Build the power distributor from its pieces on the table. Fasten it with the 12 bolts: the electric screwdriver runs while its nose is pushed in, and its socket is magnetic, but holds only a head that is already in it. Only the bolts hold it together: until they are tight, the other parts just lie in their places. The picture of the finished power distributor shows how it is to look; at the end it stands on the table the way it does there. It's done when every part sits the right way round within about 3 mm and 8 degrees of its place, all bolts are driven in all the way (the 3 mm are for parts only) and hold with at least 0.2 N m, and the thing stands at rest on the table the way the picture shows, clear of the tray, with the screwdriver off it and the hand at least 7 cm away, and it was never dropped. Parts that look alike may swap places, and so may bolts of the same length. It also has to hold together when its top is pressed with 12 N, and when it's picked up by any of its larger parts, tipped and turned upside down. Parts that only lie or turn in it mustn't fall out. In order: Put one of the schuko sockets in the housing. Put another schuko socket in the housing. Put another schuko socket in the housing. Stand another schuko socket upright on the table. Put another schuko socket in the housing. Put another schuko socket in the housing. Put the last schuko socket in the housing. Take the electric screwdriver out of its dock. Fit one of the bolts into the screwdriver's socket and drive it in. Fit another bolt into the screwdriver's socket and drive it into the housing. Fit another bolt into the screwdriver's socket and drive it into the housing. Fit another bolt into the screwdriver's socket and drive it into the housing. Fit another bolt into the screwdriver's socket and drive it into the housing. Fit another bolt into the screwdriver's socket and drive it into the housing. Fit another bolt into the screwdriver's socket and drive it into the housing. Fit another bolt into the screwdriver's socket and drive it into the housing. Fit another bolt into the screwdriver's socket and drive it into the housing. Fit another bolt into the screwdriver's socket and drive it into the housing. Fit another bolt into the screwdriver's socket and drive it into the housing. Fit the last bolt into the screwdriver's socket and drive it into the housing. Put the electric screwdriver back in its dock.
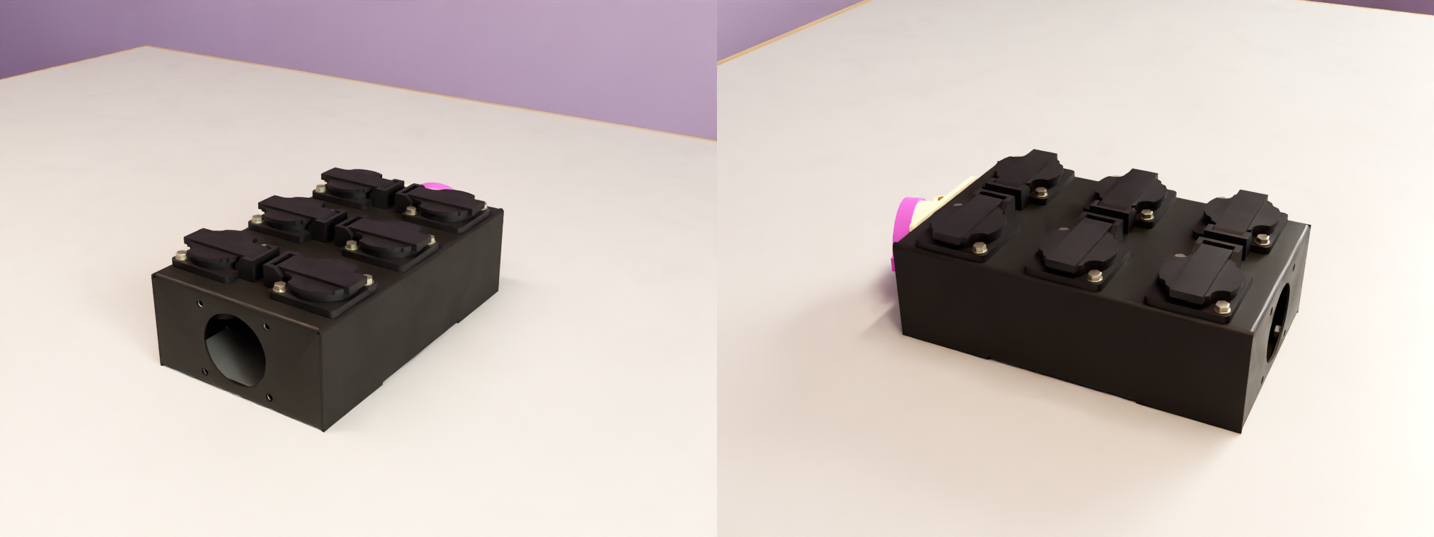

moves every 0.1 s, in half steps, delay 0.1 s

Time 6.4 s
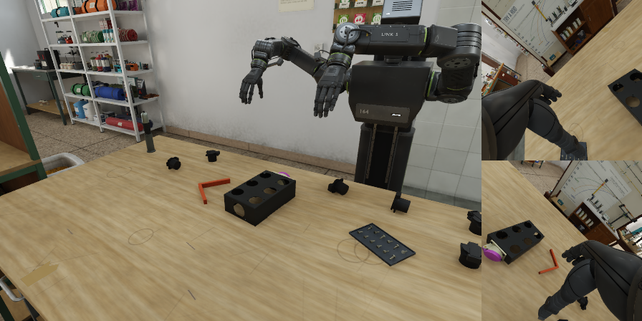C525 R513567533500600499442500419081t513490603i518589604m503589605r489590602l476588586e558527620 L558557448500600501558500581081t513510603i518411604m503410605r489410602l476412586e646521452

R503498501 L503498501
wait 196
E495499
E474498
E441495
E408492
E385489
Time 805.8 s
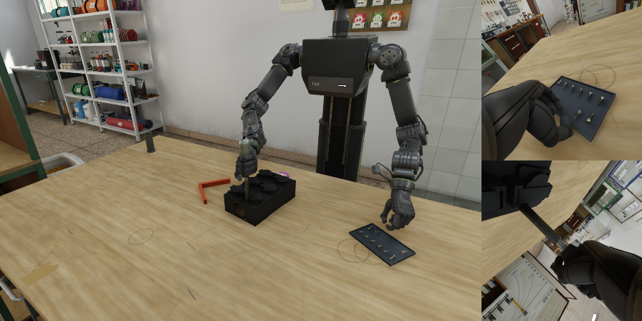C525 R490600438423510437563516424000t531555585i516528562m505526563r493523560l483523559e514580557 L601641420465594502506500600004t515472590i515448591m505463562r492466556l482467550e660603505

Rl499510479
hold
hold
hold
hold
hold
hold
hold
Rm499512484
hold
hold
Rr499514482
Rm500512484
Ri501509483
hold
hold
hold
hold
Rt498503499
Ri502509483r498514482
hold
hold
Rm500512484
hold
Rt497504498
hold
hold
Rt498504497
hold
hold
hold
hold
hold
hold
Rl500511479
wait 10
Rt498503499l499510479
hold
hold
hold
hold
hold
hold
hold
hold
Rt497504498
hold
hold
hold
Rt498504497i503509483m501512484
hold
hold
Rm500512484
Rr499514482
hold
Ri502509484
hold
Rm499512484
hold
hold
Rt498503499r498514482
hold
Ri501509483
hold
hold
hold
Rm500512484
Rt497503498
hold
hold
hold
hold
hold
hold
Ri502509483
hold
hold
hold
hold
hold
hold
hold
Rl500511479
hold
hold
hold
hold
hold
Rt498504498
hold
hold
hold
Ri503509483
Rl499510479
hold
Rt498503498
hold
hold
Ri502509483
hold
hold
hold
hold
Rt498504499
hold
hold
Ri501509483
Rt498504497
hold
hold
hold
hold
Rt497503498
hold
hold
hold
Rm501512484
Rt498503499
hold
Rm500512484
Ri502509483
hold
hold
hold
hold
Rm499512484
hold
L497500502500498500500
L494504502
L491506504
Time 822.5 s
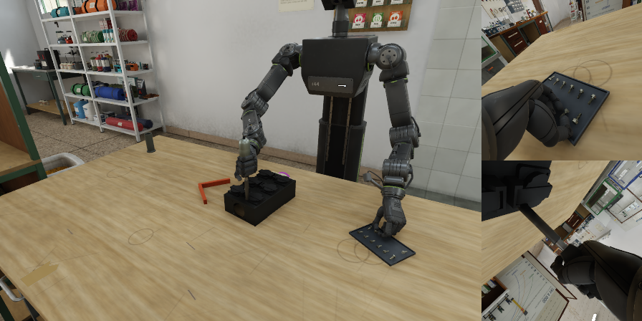C525 R490600438423510437563516424000t531555585i516528562m505526563r493523560l482522559e514580557 L597647420465594501501500600004t515472591i515448591m505463562r492466556l482467550e654605506

Rt497504497
hold
hold
hold
Lt499500501
hold
Rt498503499i501509483
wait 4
Rm501512484
Lt499501500
hold
Rm500512484 Lt500500499
Lt500497499i500503499m500500499r500500499l501500499
Rt497503498i502509483 Lt501495498i501505498m500500497r500500497l501500498
hold
Lt500496499i500504499m500500497l501500498
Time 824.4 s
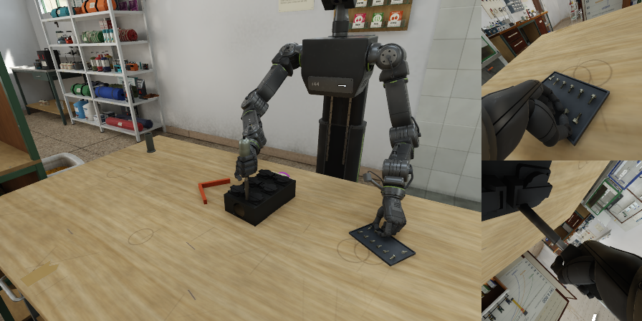C525 R490600438423510437563516424000t530555585i516528562m505526563r493523560l482522559e514580557 L597647420465594501501500600000t515468589i516453590m505463559r492466553l483467548e654605506

Lt500497499m500500497r500500498l500500498
Rm499512484 Li500502500r500500498
Rt498503499 Lt500497499i500502499m500500497r500500498l500500498
L500500503t500498500i500502500r500500498
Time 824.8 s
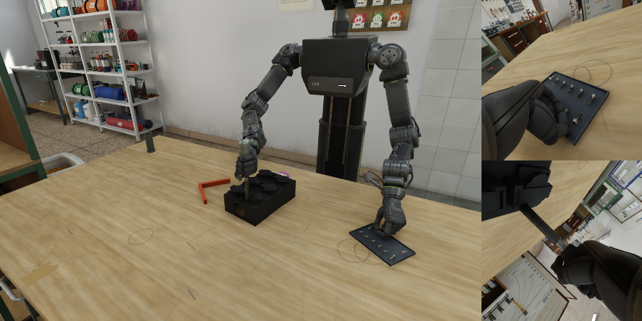C525 R490600438423510437563516424000t530555585i516528562m504526563r493523560l482522559e514580557 L597647420465594501501500600000t515467588i516454590m505463556r492466551l482467546e654605506

Lt500499500i500501500m500500498r500500498l500499498
Lt500500501m500499500r500499499l500499499
L500500503i500500501m500500501l500499500
Rm500512484 Lt500498499i501502499
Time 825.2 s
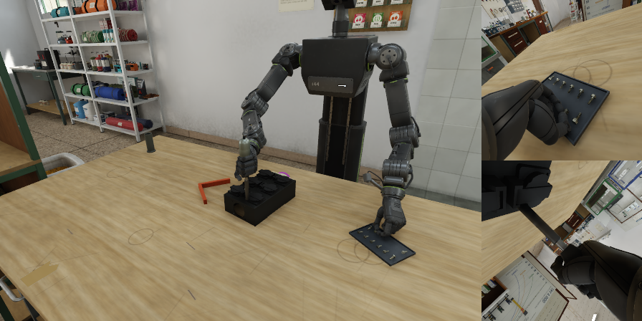C525 R490600438423510437563516424000t531555586i516528562m504526563r493523560l482522559e514580557 L597647420465594501501500600000t515467589i516454591m505463555r492466550l482466544e654605506

Lt500498499r499499499
Lt500497499i500503498
Li500503499m500499499
Li500504499l500499499
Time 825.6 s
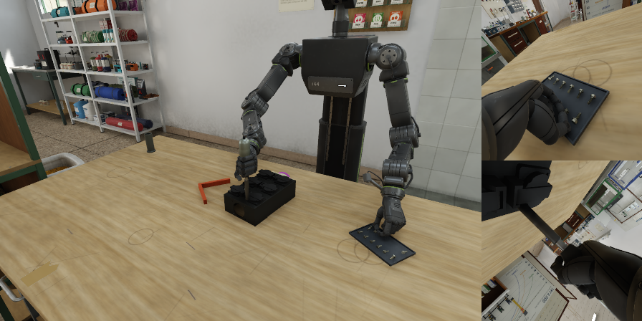C525 R490600438423510437563516424000t531555586i516528562m505526563r493523560l482522559e514580557 L597647420465594501501500600000t515466589i516454590m505463556r491465549l482466545e654605506

Lt500497499i501504498m500499498r500499499
Lt500496499r500499498l500499499
Ll500500499
Lm500500499
hold
Le476508511
hold
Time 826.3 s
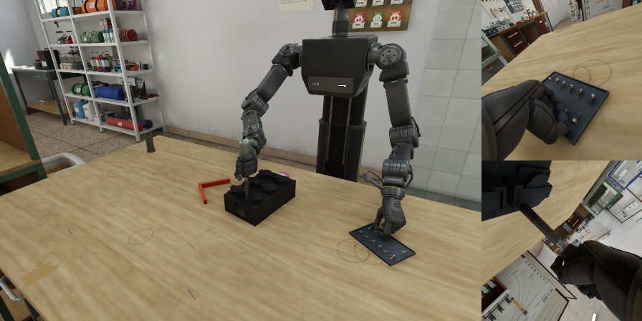C525 R490600438423510437563516424000t531555586i516528562m505526563r493523560l482522559e514580557 L597647420465594501501500600000t515466589i516454591m505462553r491464547l482465543e654605507

hold
Lt500497499
Rt498504498 L501498502t500498499i500503498
L501496502i500503499
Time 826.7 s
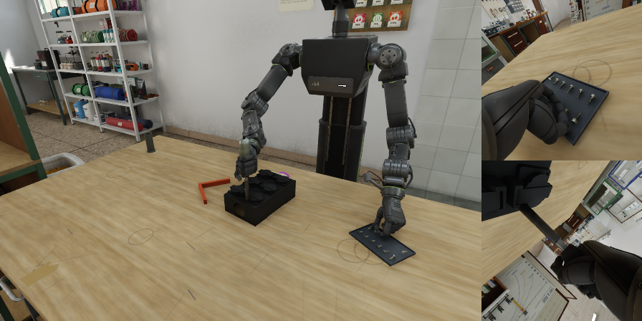C525 R490600438423510437563516424000t531555586i516528562m505526563r493523560l482522559e514580557 L597647420465594501501500600000t515466589i516454591m505462553r491464547l482465543e652606508

L501492502i500502499m500500501r500500501
L501486502t500499500l500500501
L508478501m500501502
L518472501r500501501l501501502
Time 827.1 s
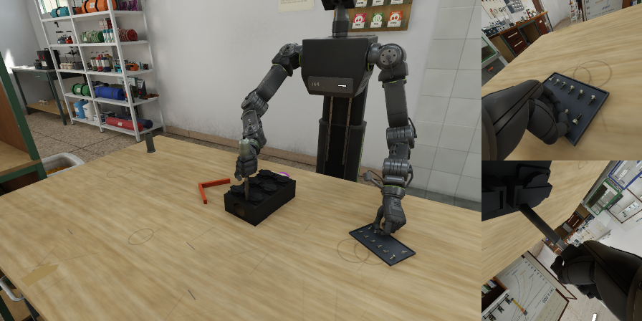C525 R490600438423510437563516424000t531555586i516528562m505526563r493523560l482522559e514580557 L597645420465594501501500600000t515466590i516454591m505463554r491464548l482465544e652606508

L526470501m500500502r500501501
L528470501
Rl500511480 L521476502r500500501
Lm500500501
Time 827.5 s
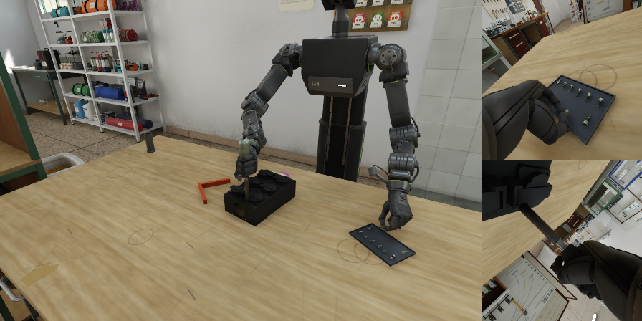C525 R490600438423510437563516424000t531555586i516528562m505526563r493523560l482523559e514580557 L601641420465594500501500600000t515466590i516454591m505463556r491465549l482466545e656605508

Rt498504497
L501496502
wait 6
Rt498503499
Ri503509483l499510479
Ll500500501
Rm501512484
hold
Ri502509483
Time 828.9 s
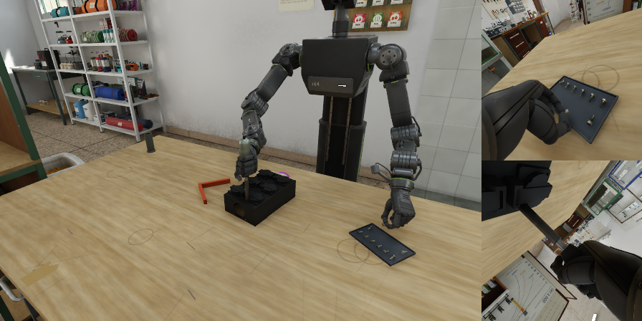C525 R490600438423510437563516424000t531555586i517528562m505526563r493523560l482523559e514580557 L602640420465594501501500600000t515466590i516454591m505463556r491465550l482466546e656605508

Rm500512484
hold
hold
hold
hold
Rm499512484
hold
hold
hold
Rt497503498i501509483
hold
hold
hold
Rm500512484
hold
Ri502509483
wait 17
Rt498503499
hold
hold
hold
hold
hold
hold
hold
Ri503509483
hold
Rm501512484
Ri502509483
hold
Rt498504498m500512484
hold
hold
hold
hold
Rm499512484 Lt500498499
hold
hold
Rt497504497
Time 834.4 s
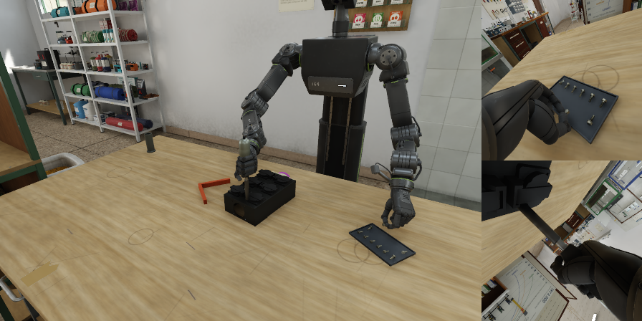C525 R490600438423510437563516424000t531555586i516528562m504526563r493523560l482523559e514580557 L602640420465594501501500600000t515466590i516454591m505463556r491465550l482466546e656605508

hold
hold
hold
hold
Rm500512484
Ri501509483
Rt498503499
hold
hold
hold
Ri502509483
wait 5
Rt497503498
hold
hold
hold
hold
Rr499514481
hold
hold
hold
L500498503
R501494504 L500498517
R501488504r498514482 L499500536500498500500
R502476506 L497500560
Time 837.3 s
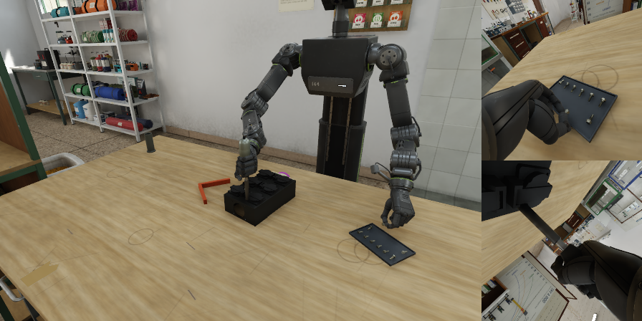C525 R490600438423510437563516424000t530555585i516528562m505526563r493522560l482523559e514580557 L601641422465594500501500600000t515466590i516454591m505463556r491465550l482466546e656606510

R502464506 L495502581500496500500
R502458506 L492500596
R500460503t498504499 L489502603500496500500
R500470503 L489502606502496499500e511512579
